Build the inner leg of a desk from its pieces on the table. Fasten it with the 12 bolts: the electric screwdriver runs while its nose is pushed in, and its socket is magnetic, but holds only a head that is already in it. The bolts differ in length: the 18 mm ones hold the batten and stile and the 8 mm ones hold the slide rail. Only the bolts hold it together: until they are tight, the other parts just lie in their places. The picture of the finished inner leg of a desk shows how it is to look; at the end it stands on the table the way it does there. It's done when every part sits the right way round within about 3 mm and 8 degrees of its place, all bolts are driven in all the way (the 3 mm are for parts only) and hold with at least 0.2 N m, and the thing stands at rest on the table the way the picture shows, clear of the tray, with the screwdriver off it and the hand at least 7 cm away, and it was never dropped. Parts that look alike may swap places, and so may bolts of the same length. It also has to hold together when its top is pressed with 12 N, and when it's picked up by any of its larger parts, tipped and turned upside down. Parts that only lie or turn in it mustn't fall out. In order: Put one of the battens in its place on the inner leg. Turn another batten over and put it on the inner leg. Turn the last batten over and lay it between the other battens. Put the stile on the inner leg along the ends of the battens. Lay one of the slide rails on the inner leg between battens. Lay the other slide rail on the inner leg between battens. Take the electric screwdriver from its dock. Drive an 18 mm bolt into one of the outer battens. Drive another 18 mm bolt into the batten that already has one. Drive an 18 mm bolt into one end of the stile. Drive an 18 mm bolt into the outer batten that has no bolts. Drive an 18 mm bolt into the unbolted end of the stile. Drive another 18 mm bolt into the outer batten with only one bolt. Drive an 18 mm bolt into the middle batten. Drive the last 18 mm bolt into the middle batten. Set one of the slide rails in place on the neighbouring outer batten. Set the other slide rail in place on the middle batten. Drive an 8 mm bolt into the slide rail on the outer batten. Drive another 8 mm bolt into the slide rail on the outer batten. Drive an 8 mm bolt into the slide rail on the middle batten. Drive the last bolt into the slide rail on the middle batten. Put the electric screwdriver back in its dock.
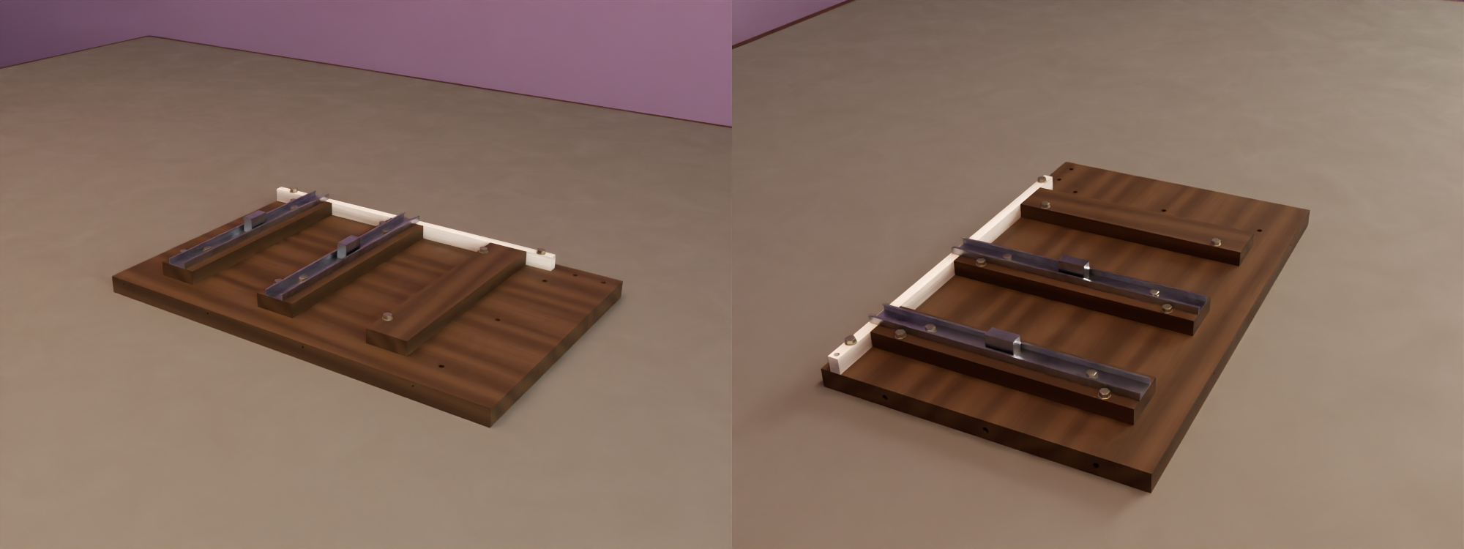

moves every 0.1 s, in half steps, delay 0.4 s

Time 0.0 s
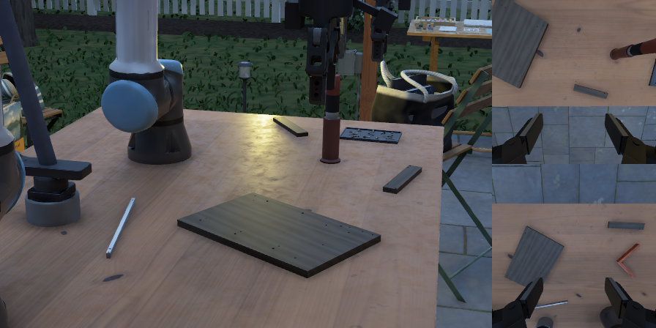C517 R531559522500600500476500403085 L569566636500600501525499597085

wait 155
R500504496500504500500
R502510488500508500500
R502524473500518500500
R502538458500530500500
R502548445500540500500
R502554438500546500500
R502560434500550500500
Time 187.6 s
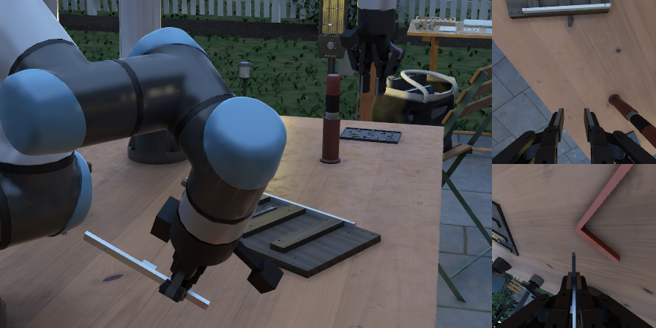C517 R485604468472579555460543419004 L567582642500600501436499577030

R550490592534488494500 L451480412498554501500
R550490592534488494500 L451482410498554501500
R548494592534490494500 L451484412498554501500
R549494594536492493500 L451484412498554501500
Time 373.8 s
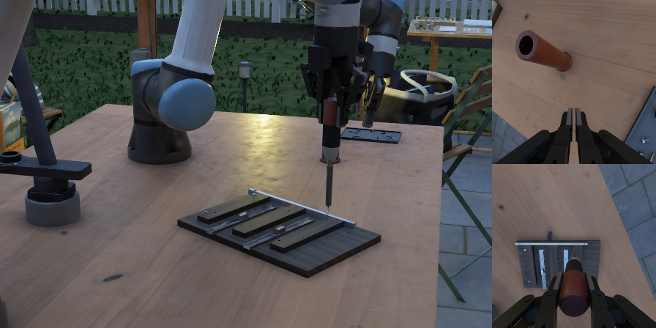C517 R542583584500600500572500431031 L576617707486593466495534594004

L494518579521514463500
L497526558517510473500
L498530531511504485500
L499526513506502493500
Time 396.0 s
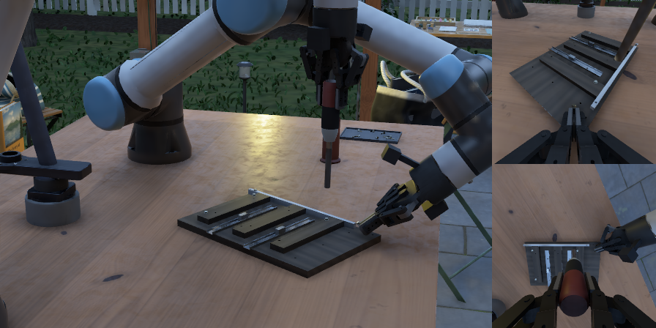C517 R541575589500600500572500431031 L557627571423564506508500600002

R505476543 L486482574491468515500
R504476544 L479488587489464520500
R503476542 L476490591490464522500
R503478542 L476490591489464526500
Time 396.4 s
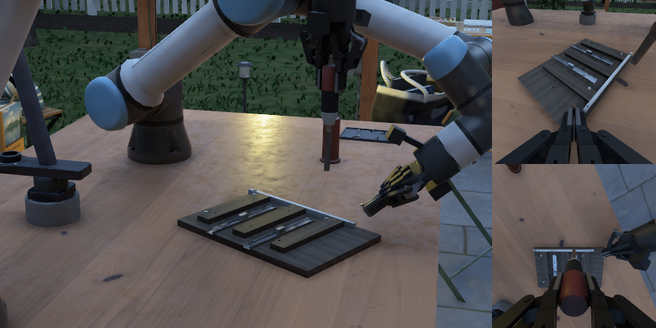C517 R542570599500600500572500431031 L559619575422563500502502600002

R503476542 L476488591490466528500
R502478540 L476488591491470530500
R504480540 L475486589492472532500
R503486538 L476488582493476534500
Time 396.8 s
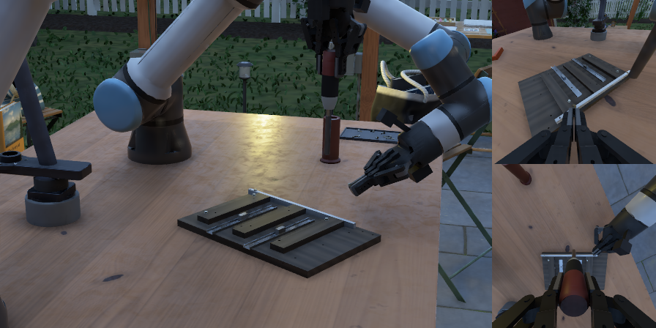C517 R543565608500600500572500431031 L554616592417551476476507597002

R502496530 L480490570493482529500
R502508521 L485492552494488522500
R501516513 L494494531496494515500
R500518504 L497498514
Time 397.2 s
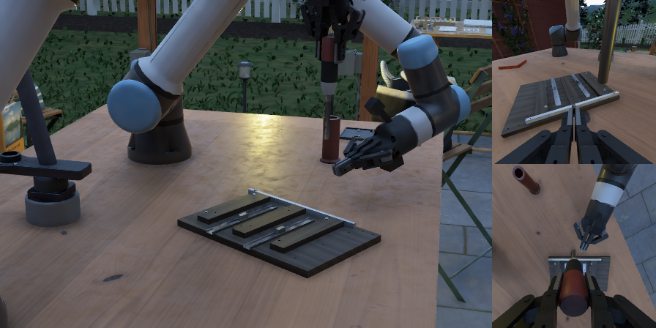C517 R543561617500600500572500431031 L548614612417529452451506587002

R500514500
R500506500
hold
hold
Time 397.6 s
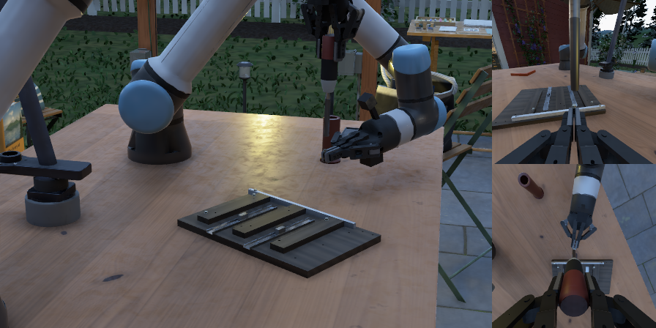C517 R544562622500600500572500431031 L545612623420513442441500581002

R500498500 L500498500
hold
hold
hold
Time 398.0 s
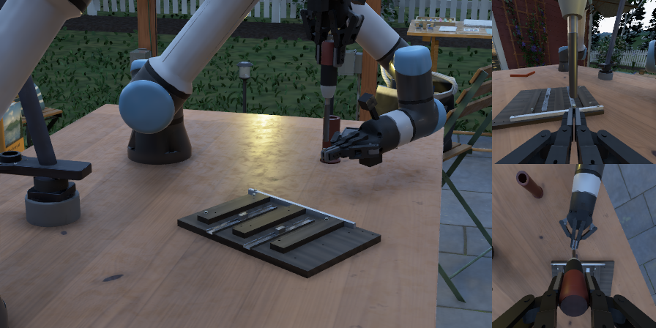C517 R544564622500600500572500431031 L545612624419512442442500581002

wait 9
R499502498
R499508498
R497512499
R497514499
R497512499
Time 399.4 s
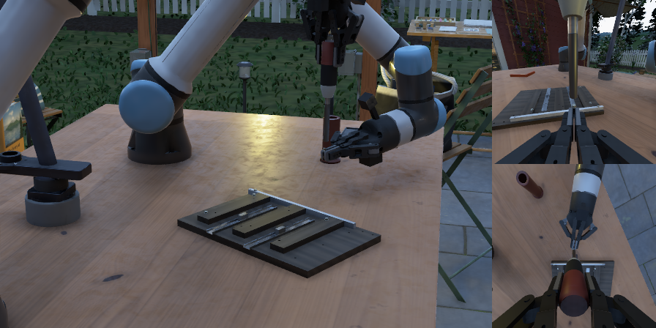C517 R544564622500600500572500431031 L545612623419512442442500581002

R500512500
R500510500
R500516500
R500514500
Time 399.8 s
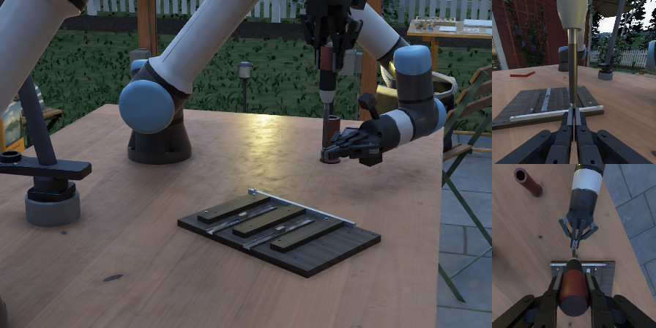C517 R543567622500600500572500431031 L545612624419512442442500581002

R500514500
hold
hold
R499504498
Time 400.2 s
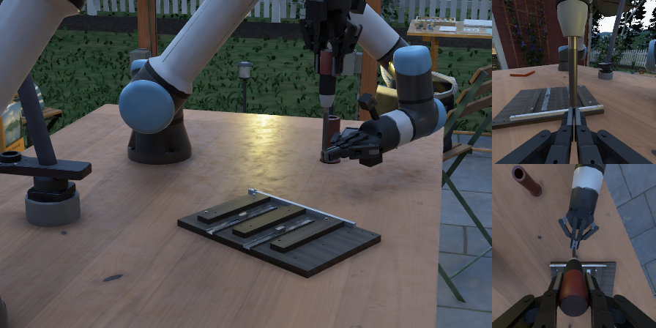C517 R543569622500600500572500431031 L545612624419513442442500581002

R500502500
R500498500
R498498501
hold
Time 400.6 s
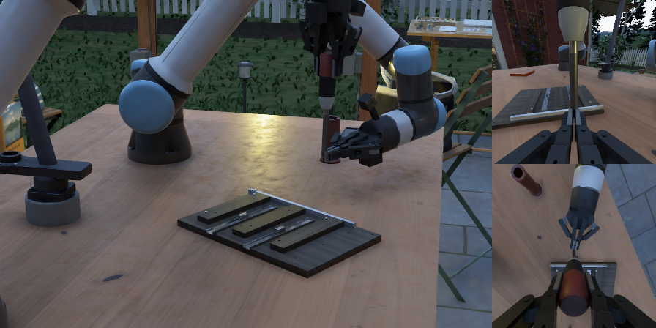C517 R543569622500600500572500431031 L545612624419513443442500582002

R499500498
hold
R500500500
hold
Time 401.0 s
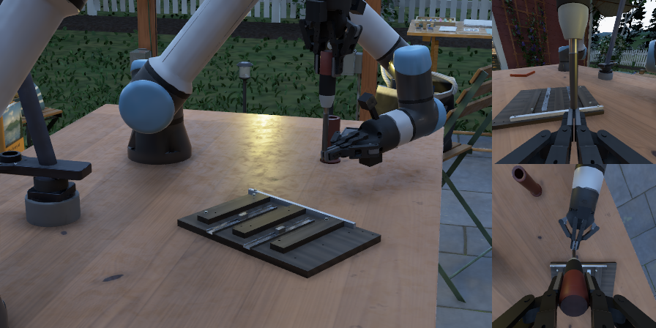C517 R543569622500600500572500431031 L545612623419513442442500581001

L500500500501500502514
L500500500501500502505
hold
hold
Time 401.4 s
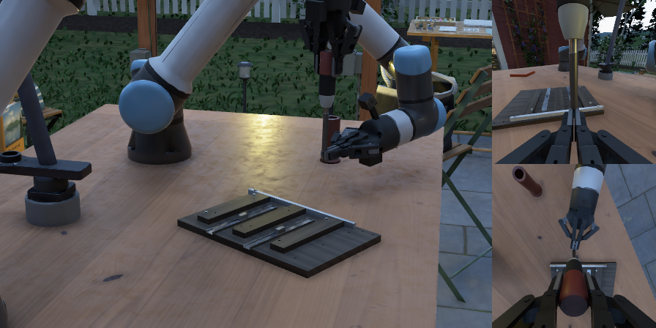C517 R543569622500600501572500431031 L545612623419513442442500581001

hold
hold
R500496500
R500492500
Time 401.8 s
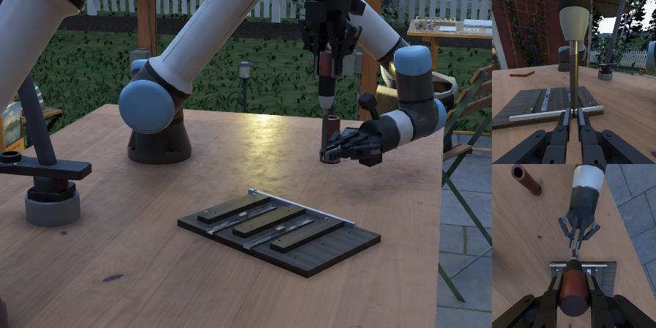C517 R543569622500600500572500431031 L545612624419512442442499581011

R500486500
R499482498
R499482498
R500484500
R501488502
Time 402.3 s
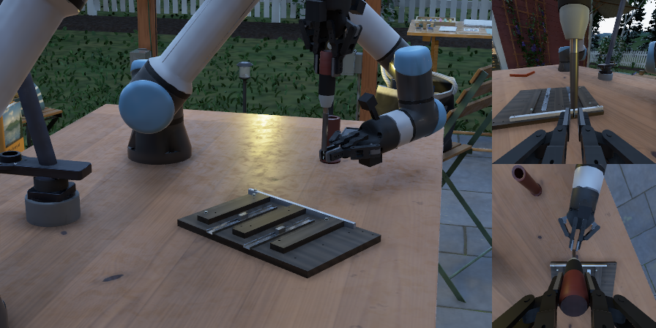C517 R543568622500600500572500431031 L545612623419512442442499581011

hold
hold
hold
hold
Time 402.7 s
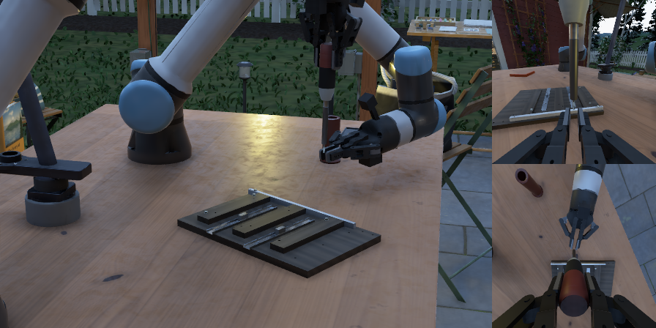C517 R543565622500600500572500431031 L545612623419512442442500581011

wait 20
R500496500 L505500502
R500494496 L511498506
R501494487 L520498517503500501500
R506496473 L529496531509500501496
R511504454 L536498550523498503500
R516514435 L541500565537496506500
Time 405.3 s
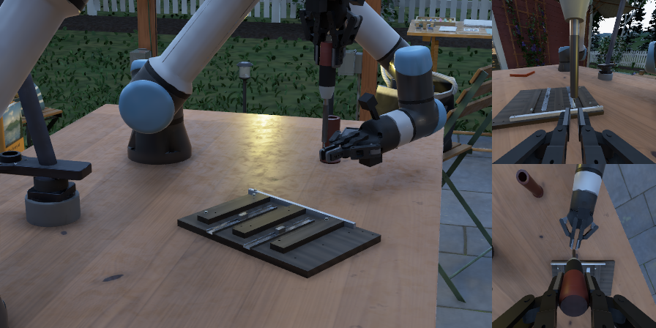C517 R543564622500600500572500431031 L545612624419512442442500581011

R519522422 L540504579553494508500
R518526420 L539506586563492510500
R518528420 L539508590567488508500
R518530420 L538510595569484508500
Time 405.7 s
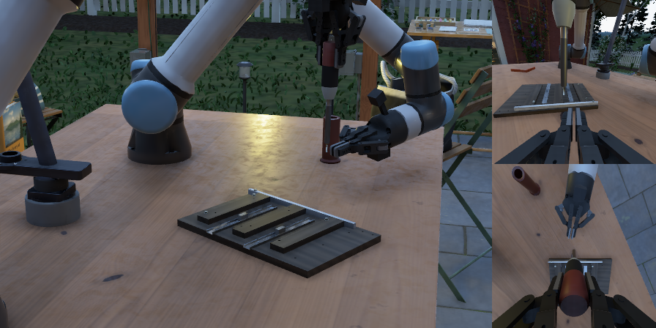C517 R544564616500600500572500431031 L551611630419516443441492581004

R517528423 L536506595568482506500
R516528430 L536506594568480506500
R511528445 L537506591567476504500
R508530462 L536510594568474501500
